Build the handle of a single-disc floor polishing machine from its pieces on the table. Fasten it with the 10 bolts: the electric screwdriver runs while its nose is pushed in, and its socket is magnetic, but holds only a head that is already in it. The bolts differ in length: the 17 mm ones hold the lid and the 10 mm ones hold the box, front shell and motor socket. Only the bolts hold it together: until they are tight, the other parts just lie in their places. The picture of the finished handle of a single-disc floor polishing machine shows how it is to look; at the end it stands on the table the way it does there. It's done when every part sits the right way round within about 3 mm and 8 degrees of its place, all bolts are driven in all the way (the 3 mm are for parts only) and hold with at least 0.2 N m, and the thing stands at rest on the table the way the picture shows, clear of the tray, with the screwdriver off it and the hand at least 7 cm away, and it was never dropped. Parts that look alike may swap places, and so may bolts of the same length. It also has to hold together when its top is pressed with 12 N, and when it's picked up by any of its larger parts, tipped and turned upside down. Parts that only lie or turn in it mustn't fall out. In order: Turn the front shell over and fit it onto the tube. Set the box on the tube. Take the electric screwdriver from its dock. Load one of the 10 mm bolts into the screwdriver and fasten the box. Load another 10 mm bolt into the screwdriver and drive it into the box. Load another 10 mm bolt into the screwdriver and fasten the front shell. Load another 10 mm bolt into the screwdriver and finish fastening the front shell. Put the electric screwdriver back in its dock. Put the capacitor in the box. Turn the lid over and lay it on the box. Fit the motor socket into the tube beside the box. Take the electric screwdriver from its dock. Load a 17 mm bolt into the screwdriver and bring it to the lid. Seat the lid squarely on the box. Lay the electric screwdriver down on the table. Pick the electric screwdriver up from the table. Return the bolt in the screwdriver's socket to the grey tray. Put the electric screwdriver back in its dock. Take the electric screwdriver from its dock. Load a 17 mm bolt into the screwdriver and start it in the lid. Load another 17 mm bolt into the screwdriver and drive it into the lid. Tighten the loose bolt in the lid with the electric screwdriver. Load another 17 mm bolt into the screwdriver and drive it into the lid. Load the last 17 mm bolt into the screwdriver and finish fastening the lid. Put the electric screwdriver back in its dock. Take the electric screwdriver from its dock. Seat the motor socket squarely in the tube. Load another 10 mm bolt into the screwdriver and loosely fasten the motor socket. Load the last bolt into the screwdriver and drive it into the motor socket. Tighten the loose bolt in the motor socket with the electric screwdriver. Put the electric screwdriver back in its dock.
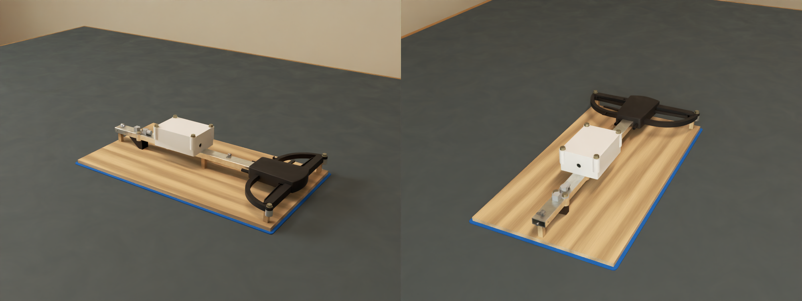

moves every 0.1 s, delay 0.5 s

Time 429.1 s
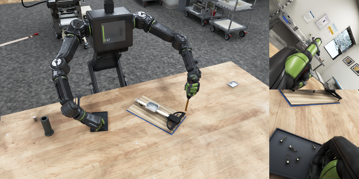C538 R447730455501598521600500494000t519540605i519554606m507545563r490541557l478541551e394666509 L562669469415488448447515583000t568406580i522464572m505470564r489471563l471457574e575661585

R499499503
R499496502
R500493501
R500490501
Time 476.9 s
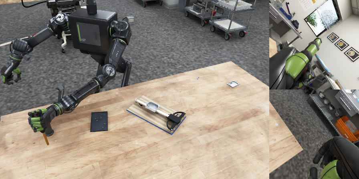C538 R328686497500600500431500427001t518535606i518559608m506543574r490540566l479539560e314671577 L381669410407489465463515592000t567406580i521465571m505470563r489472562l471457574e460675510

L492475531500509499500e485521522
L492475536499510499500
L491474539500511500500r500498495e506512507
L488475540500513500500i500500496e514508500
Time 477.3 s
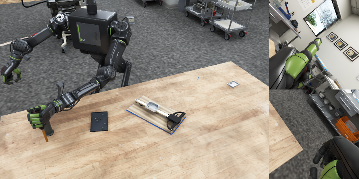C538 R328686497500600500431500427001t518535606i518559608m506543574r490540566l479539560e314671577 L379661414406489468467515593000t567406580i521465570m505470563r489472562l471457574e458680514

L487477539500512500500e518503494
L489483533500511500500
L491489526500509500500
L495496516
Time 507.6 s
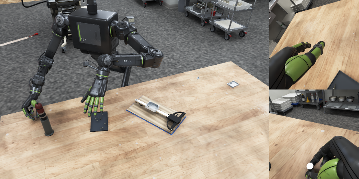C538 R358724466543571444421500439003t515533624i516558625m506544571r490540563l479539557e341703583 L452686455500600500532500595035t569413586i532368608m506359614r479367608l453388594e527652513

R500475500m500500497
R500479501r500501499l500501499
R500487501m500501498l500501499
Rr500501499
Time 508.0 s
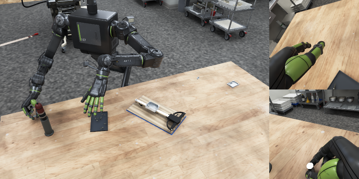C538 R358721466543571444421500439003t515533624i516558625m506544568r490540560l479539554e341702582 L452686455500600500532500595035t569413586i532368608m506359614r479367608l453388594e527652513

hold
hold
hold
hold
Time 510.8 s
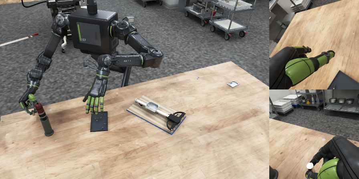C538 R358713466543571444421500439004t515533624i516558626m506545564r490542558l478541552e339701580 L452686455500600500532500595040t563463618i520384619m504432617r485423618l464416604e527652513

hold
Ll500500498
Ri501493498 Ll500500499
hold
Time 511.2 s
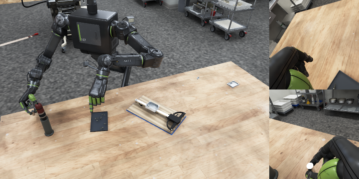C538 R358713466543571444421500439004t515533624i516558626m506545564r490542558l478541552e339700580 L452686455500600500532500595068t516511623i515399625m506457576r491460568l479461563e527652514

hold
hold
Rt500507498
hold
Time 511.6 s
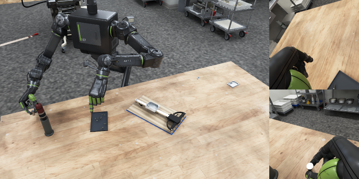C538 R358713466543571444421500439004t515532624i516558625m506545564r490542558l478541552e339700580 L452686455500600500532500595069t515512623i515399625m506457574r490460566l478461560e527652513

hold
hold
hold
hold
hold
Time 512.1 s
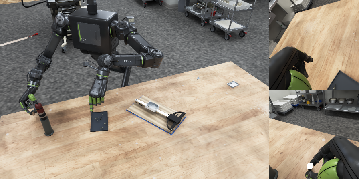C538 R358713466543571444421500439004t515533624i516558625m506545564r490542558l478541552e339701580 L452686455500600500532500595069t515512623i515399625m506457574r490460566l478461559e527652513

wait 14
Rt501507499
hold
hold
Rt501507498
hold
hold
hold
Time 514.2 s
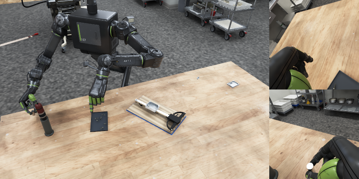C538 R358713466543571444421500439004t515532625i516558625m506545564r490542558l478541552e339700580 L452686455500600500532500595069t515512623i515399625m506457574r490460566l478461559e527652513

hold
hold
hold
hold
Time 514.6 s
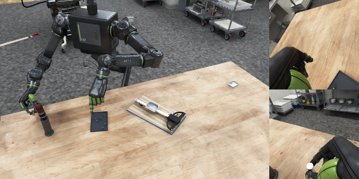C538 R358713466543571444421500439004t515533624i516558625m506545564r490542558l478541552e339701580 L452686455500600500532500595069t515512623i515399625m506457574r490460566l478461559e527652513

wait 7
R503498502499499499500 L498498503499502501500t500496501i499500500
R510495503498494496500 L495498507497506504500
R519492504498488492500 L490497513494512508500t500488501i500508500
R531488506496481487500e486493504 L483496521489520512500t499486500i500510500
R540484508493476483500 L477495527484526515500t499488500i500510500
R545483509492473480500 L475495531481529516500t500489500i500510500
R547483509491473478500e496496497 L474496531478529516500t500487500i500511500
R546484508490474477500e511505493 L473498530476529515500t500488500i500510500
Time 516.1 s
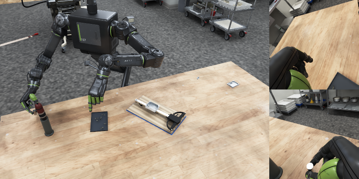C538 R363711467552567447427504432004t515533624i516558625m506545564r490542558l478541552e338700581 L449686457494600496541506591062t516506624i515402626m506457574r490460566l478461559e530653516

R546484507489476477500 L472499530475527513500t500499500i500500499
R546484507489477477500 L471498529474525512500t501489499i501511499m500500498r500499499l501499499
R543485507490480478500 L472500526475522510500t502477495i503523495m500500497r500500497l501499497
R533488506492485483500 L475503518480516508500t503467490i504533491m500500497
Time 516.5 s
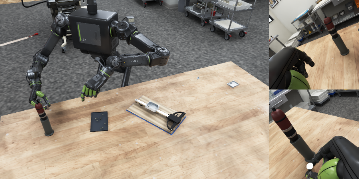C538 R383704471584543467459511410004t515533624i516558625m506545564r490542558l478541552e334697582 L438684469467592477567540562038t515489625i515417626m506457574r490460566l478461559e540655525

R521492504494491489500 L480506510486510505500t499507501i499494501m500500502r500500502l500500501
R509496502497496495500 L486506504493505502500m500500502r500500502
L492504500m500500502
L496501500m500500501r500500501
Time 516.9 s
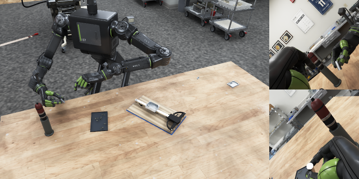C538 R403696475599510494494505400004t515533624i516558625m506545564r490542558l478541552e346702576 L425683480442573463573566515015t516474623i516431624m506457572r490460564l479460558e541658528

hold
hold
hold
hold
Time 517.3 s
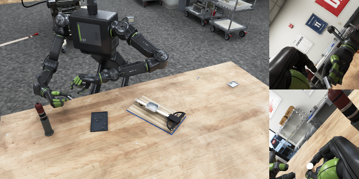C538 R408695476600500502502500400004t515533624i516558625m506545564r490542558l478541552e353704574 L419685481435565460571570499023t515479624i515427625m506457574r490460565l479460559e537662525

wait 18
L498501501
L496504500
L493508498499501501500
L490511496
L490512494499500501500
L490511496499500500500
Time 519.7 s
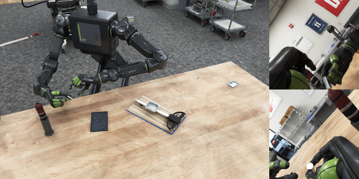C538 R408694476600500502502500400004t515533624i516558625m506545564r490542558l478541552e352704574 L419686481435565460571570500025t515481624i515425625m506457574r491460566l479460559e537662525

L492507497
L494503499
L496501500
hold
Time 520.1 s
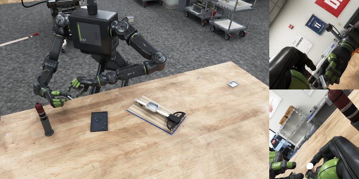C538 R408694476600500502502500400004t515533624i516558625m506545564r490542558l478541552e352704574 L415690479434564460570571498025t515481624i515425625m506457574r491460566l479460559e533666523

L500499501
Lt500496500i499503500
Lt500494500i499504500
Li500504500
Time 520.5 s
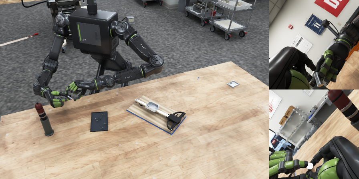C538 R408694476600500502502500400004t515533624i516558625m506545564r490542558l478541552e352704574 L412693478434564460570571498025t515481624i515425625m506457574r491460566l479460559e531668522

Lt500495500i500505500
Lt500496500i500505500
Lt500496500i500505500
Lt500501500i500505500
Lt500498499i500502499
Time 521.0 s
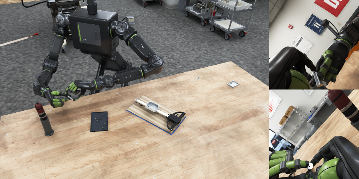C538 R408694476600500502502500400004t515533624i516558625m506545564r490542558l478541552e352704574 L412693478434564460570571498020t515477624i515428625m506457574r491460566l479460559e531668522

Lt501494499i501505499m500500497r500499498l500500499
Lt501493499r500500497l500500497
Lm500500497
Li500505499m500500497r500500497l500500498
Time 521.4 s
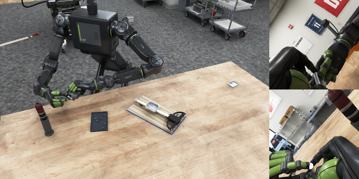C538 R408694476600500502502500400004t515533624i516558625m506545564r490542558l478541552e352704574 L413693478434564460570571498014t515474625i515432626m506457574r491460566l479460559e531668522

Lm500500497r500500497l500499498
Lm500500497l500499498
Lm500500497r499499498l500499498
Lm500499498
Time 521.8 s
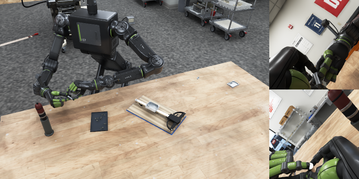C538 R408694476600500502502500400004t515533624i516558625m506545564r490542558l478541552e352704574 L413693478434564460570571498014t515473624i515433625m506457572r491460564l479460557e531668522

Rt501506499i501494498
Rt500502499i500497499 Lr500499499
Rt500499500i500501500
Rt500497500i500503500
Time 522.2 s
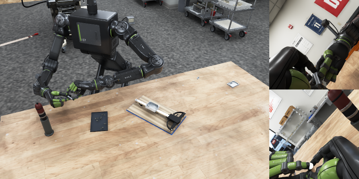C538 R408694476600500502502500400004t515533624i516558625m506545564r490542558l478541552e352704574 L413693478434564460570571498014t515473624i515433625m506456567r490460560l478459554e531668522

Rt500496500i500505500
Rt500492500i499510500m500500502r500500502l500499502
Rt500495500i499508500m500497504r500500504l501498503
Rt500498500m500498505r500499503l501498503 Lt500495499
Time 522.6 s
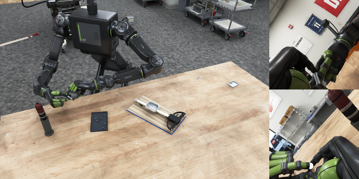C538 R408694476600500502502500400005t515532624i516558625m506545564r490542558l478541552e352704574 L413693478434564460570571498014t515473624i515433625m506456566r490458559l478459554e531668522

Rm500500503l501498503
Rm500500502r500500502l500500502
Rm500500502r500500502l500500502
Rm500500502l500500502
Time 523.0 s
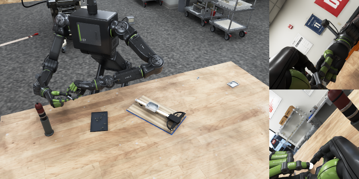C538 R408694476600500502502500400016t515525625i515567625m507544566r490542560l479540554e352704574 L413693478434564460570571498014t515473624i515433625m506456566r490458559l478459554e531668522

Rm500500502r500500502
R495498501m500500502l500500502
R488498501m500500502r500500502
R479499501m500500502
R473499501m500501502r500499501
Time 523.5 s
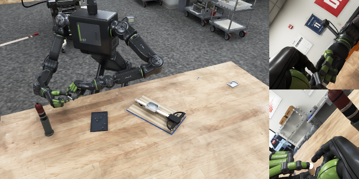C538 R408694476600500502502500400016t515525625i515569625m507543571r490541563l479539558e352704574 L413693478434564460570571498014t515473624i515433625m506456566r490458559l478459554e531668522

R475499500e488493499
R482499500
R490499501
Li501506499
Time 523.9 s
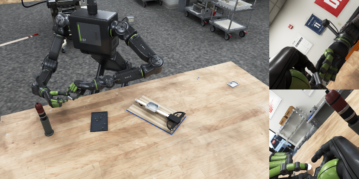C538 R404694476600500502502500400016t515525625i515569625m507543573r490541565l479539560e351703574 L413693478434564460570571498014t515473624i515433625m506456566r490458559l478459554e531668522

hold
hold
hold
hold
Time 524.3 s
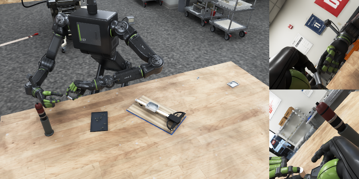C538 R396694475600500502502500400016t515525625i515569625m507543574r490540566l479539560e347701574 L412693478434564460570571498014t515473624i515433625m506456566r490458559l478459554e531668522

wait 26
Lt499495499
hold
L500499501
L506500502503498500500t501495499
L514501502506494500500
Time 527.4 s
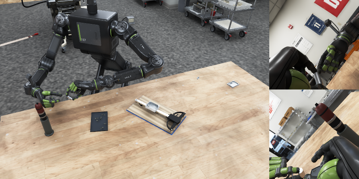C538 R396694475600500502502500400016t515525625i515569625m507543574r490540566l479539560e347701574 L412693478434564460570571498014t515473624i515433626m506456566r490458559l478459554e531668522

L524502504511489500500
L533502506514485500500e519522535
L541503506517482500500
L546503505518478500500
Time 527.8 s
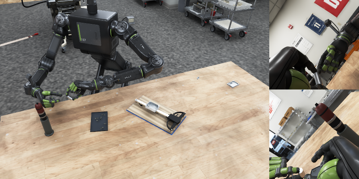C538 R396694475600500502502500400016t515525625i515569625m507543574r490540566l479539560e347701574 L414693478435565460570571502014t514473624i515433626m506456566r490458559l478459554e531668522

L549503505519476499500
L550503505518475499500
L550503504517474499500
L550503504517473498500
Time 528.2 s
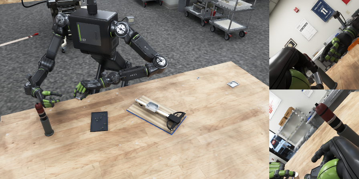C538 R396694475600500502502500400016t515525625i515569625m507543574r490540566l479539560e347701574 L427695480443572461567568528014t515473624i515433626m506456566r490458559l478459554e539676536

L550503504516472498500
L550504505514472498500
L550504506513472497500
L549504506512471496500
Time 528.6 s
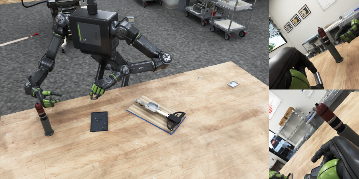C538 R396694475600500502502500400016t515525625i515569625m507543574r490540566l479539560e347701574 L449697481457583464550555567014t515473624i515433626m506456566r490458559l478459554e548677554

L549504506511470496500
R499499501 L549504505510470496500e498505509
L549504504508470496500
L550506504507470495500e498504502
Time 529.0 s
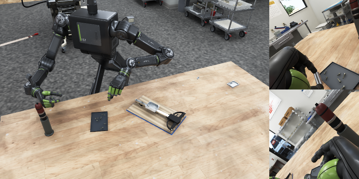C538 R396694475600500502502500400016t515525625i515569625m507543574r490540566l479539560e347701574 L472699483473591469518537591014t515473624i515433626m506456566r490458559l478459554e551676565

L550506504506469495500
L550505504505469494500e500499495
L548506503504470494500e502494492
L545507502503472494500
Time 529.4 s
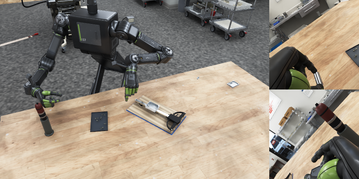C538 R396694475600500502502500400016t515525625i515569625m507543574r490540566l479539560e347701574 L494701485490596474478523595014t515473624i515433626m506456566r490458559l478459554e550679570

L537510502502477495500
L526513502501483496500
L514513501501490497500e499501498
L505510501
